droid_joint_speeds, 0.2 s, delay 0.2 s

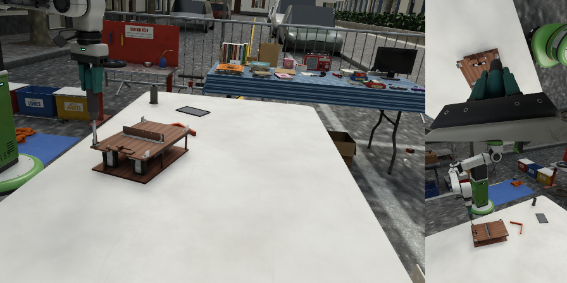R joints 105 78 -93 94 -102 88 98, 599 -389 1023, 0 0 -100, -95 31 0, 32. Torso joints 546. Base. Camera 1051 -1332 1266, -9 93 -36, 99 13 7

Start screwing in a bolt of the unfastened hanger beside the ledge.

[0.00, 0.02, 0.02, 0.00, 0.02, 0.02, 0.00, 1.00, 0.000, 0.000, 0.000, 0.00]
